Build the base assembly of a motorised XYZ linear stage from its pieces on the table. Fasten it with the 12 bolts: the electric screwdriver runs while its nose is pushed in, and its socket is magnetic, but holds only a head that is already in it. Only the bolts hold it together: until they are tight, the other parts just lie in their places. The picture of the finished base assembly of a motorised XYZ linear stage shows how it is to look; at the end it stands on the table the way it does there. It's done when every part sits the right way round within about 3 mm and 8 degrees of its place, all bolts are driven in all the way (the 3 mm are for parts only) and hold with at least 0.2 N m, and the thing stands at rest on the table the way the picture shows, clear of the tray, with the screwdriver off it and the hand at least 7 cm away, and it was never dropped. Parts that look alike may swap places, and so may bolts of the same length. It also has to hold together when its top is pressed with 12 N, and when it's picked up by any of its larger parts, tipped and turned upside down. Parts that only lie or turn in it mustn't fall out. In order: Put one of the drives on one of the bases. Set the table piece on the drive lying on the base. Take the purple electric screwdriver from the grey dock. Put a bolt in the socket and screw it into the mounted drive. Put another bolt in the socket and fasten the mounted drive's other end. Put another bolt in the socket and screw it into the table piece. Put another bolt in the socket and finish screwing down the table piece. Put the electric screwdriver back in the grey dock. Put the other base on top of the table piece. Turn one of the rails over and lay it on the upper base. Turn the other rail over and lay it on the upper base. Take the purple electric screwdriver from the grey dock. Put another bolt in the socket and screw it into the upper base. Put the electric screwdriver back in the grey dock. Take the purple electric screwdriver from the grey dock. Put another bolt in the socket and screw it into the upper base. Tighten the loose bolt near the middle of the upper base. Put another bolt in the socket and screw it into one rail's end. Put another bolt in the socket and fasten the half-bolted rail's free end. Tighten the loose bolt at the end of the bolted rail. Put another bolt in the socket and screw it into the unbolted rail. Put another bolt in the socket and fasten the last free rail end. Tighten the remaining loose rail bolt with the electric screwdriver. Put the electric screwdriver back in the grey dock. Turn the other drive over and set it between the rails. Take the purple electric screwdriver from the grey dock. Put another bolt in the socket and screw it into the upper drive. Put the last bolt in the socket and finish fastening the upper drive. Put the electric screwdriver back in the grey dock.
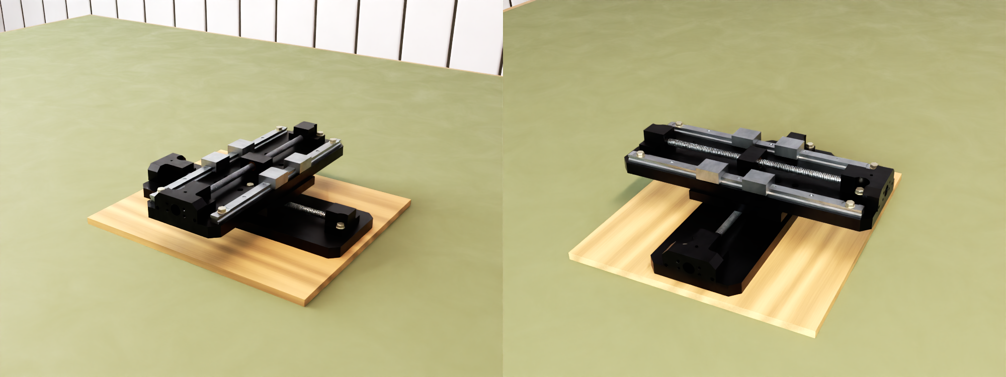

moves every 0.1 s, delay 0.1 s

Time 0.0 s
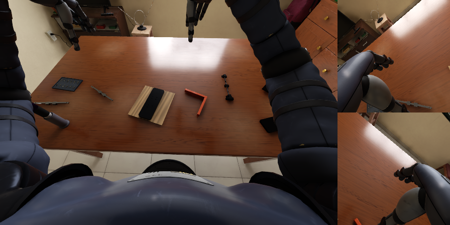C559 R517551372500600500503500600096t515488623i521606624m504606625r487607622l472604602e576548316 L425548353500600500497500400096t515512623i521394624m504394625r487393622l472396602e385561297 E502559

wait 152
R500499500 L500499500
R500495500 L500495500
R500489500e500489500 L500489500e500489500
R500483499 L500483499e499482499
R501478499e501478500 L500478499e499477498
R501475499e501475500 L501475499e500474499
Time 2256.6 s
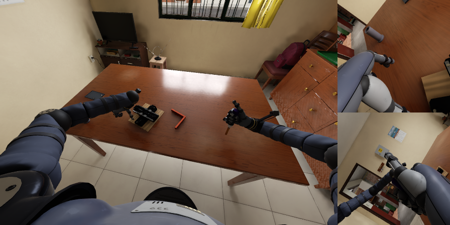C550 R568606331418472451452488587000t570593579i522534573m506530561r489525554l473535566e617576276 L423649366496599490596501473096t515512623i524394624m507394625r490460566l478461560e395580303 E509550

R490499505500498499500 L487500493500498500500 B500500569
R490499505500498500500 L488500493500498500500 B500500573
R491499504500498500500 L489500494500498500500 B500500576
R492499503500498500500 L491500495500498500500 B500500578
R494499503501498499500 L492500495500498500500 B500500581
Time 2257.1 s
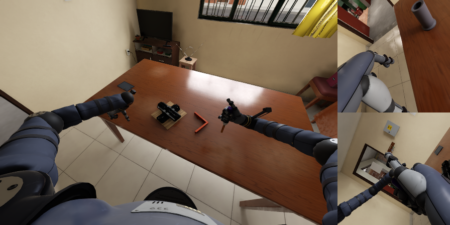C550 R563606334420472447448488585000t570593579i522534573m506530561r489525554l473535566e615577277 L416649362496599490597501477096t515512623i524394624m507394625r490460566l478461560e392580302 E509550

R495499503 L494499495 B500500583
R495499502500499500500 L494499496500499500500 B500500585
R495499501 L495500497 B500500586
R496499501 L496500498500499500500 B500500587
L498499498 B500500586
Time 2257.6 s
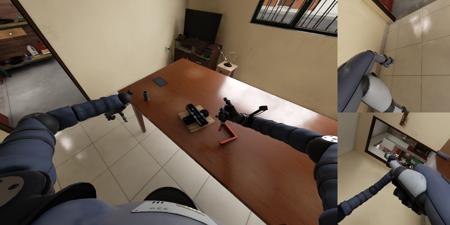C550 R560606335421472445446488584000t570593579i522534573m506530561r489525554l473535566e613578279 L412649360497599490598501480096t515512623i524394624m507394625r490460566l478461560e390579300 E509550

B500500585
R501500498 L501500500 B500500584
R502500498 L502500501 B500500582
R503499498 L504500502500501500500 B500500580
R504499497500501499500 L505499502 B500500577
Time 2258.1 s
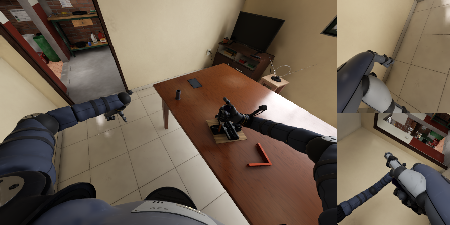C550 R560606335421472445446488584000t570593579i522534573m506530561r489525554l473535566e613578279 L412649360497599490598501480096t515512623i524394624m507394625r490460566l478461560e390579300 E509550

R505499496 L506499503500501500500 B500500573
R506499496501501499500 L507499503500502500500 B500500569
R507499495501502500500 L509499504 B500500565
R507499495500502500500 L509500505500502500500 B500500561
R508500495500502500500 L510500505500502500500 B500500555
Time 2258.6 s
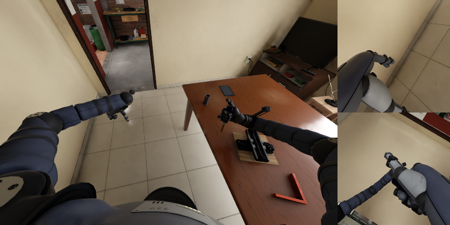C550 R563605334420472447448488585000t570593579i522534572m506530561r489525554l473535566e615577277 L416649362497599490597501478096t515512623i524394624m507394625r490460566l478461560e392580302 E509550

R509500494500502499500 L511500505500502500500 B500500550
R510499493500503499500 L513499506501502500500 B500500544
R511499493500503500500 L514499506501503500500 B500500538
R512499492501503500500 L515499507500503500500e511499509 B500500531
R512500492501503500500 L515500507500503501500 B500500525
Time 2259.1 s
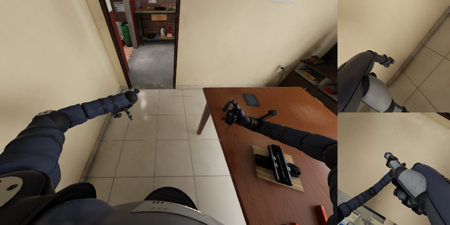C550 R568605331418472451452488587000t570593579i522534572m506530561r489525554l473535566e619576273 L422649366496599490596501473096t515512623i524394624m507394625r490460566l478461560e396581305 E509550

R512500492500503499500e507495492 L515500507500503500500 B500500519
R511500491500503499500 L515500506500503500500 B500500512
R511499491500503500500 L516499507500503500500
R512500491500503500500 L516499506500503500500 B503500501
R510499493 L514499505 B509500500
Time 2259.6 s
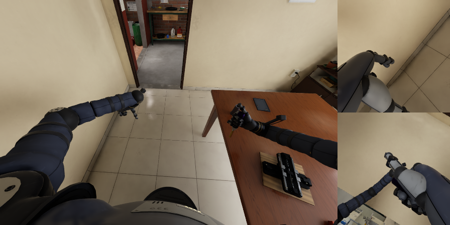C550 R574606327415472455457488589000t570593579i521534572m506530561r489525554l473535566e623575267 L430650370495599490595501468096t515512623i524394624m507394625r490460566l478461560e403582309 E509550

R506500496 L509501504500501500500 B518500500
R503500500500501500500 L504502504500501500500 B525500499
B533500499
B539500499
B546500500
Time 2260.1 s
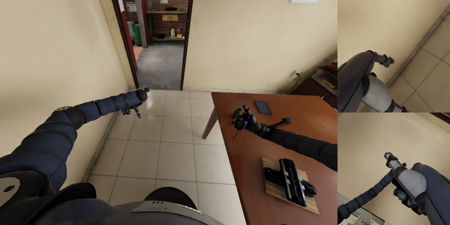C550 R577606325414472458459488591000t570593579i521534572m506530561r489525553l473535566e625574265 L434650371495599491594501466096t515512623i524394624m507394625r490460566l478461560e406582311 E509550

B551500500
B557500500
L500501501 B561500500
B565500500
B568500500
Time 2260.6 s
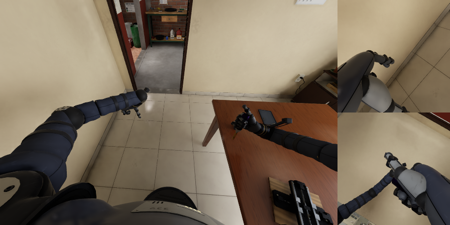C550 R577606325414472457459488590000t570593579i521534572m506530561r489525553l473535566e624574265 L434649371495599491594501466096t515512623i524394624m507394625r490460566l478461560e406582311 E509550

B571500500
B572500500
B573500500
R499500500 B573500500
B572500500
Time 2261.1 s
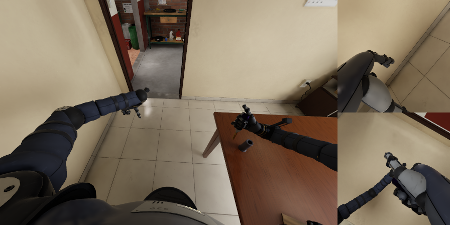C550 R577606325414472457459488590000t570593579i521534572m506530561r489525553l473535566e624574265 L434650371495599490594501466096t515512623i524394624m507394625r490460566l478461560e406582311 E509550

B570500500
R500499499 B567500500
B564500500
B560500500
B555500500
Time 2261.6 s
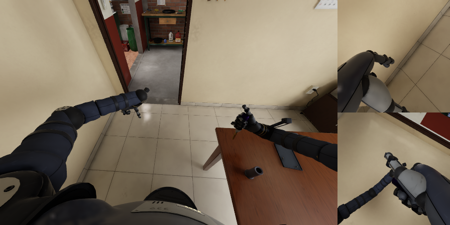C550 R577606325414472457459488590000t570593579i521534572m506530561r489525553l473535566e624574264 L434650371495599490594501466096t515512623i524394624m507394625r490460566l478461560e406582310 E509550

B549500500
B543500500
B537500500
B530500500
B522500500
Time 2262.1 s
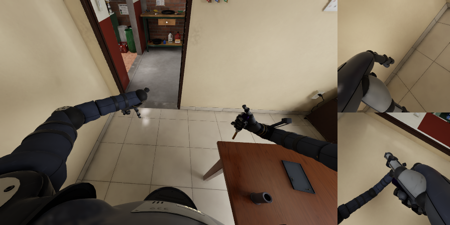C550 R577606325414472457459488590000t570593579i521534572m506530561r489525553l473535566e624574264 L434650371495599490594501466096t515512623i524394624m507394625r490460566l478461560e406582310 E509550

B515500500
B507500500
L500499498 B502500498
R502498496 L503499499500501500500 B500500492
R506499494500502499500 L508499502500502500500 B500500485
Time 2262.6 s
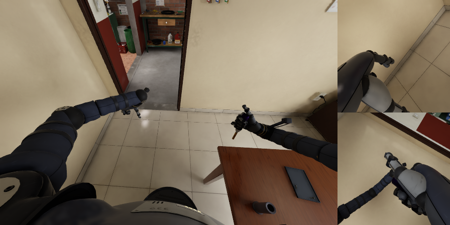C550 R577606325414472457459488590000t570593579i521534572m506530561r489525553l473535566e624574264 L434650371495599490594501466096t515512623i524394624m507394625r490460566l478461560e406582310 E509550

R510500492500503499500 L515500506500503500500 B499500477
R512500490500503500500 L518500507500503500500 B499500470
R513499489501503500500 L518499506500503500500 B500500463
R512499489501503499500 L517498505501503500500 B500500457
R510499490500503499500 L516499505501503500500 B500500451
